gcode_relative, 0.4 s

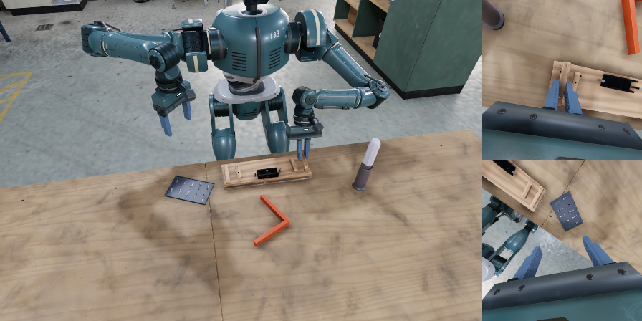R 390 -290 261, 0 0 -100, 76 -65 0, 80. L 401 113 69, 31 -1 -95, -2 -100 0, 12. Base. Camera 1138 -212 819, -70 10 -70, 16 99 -2

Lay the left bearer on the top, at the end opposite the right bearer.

T1 G91 G1 X0.3 Y-0.8 Z0.2 A0.1 B-0.2 C0.0 S79.9
T2 G91 G1 X0.0 Y-0.7 Z-5.6 A0.1 B-0.1 C0.3 S0.0
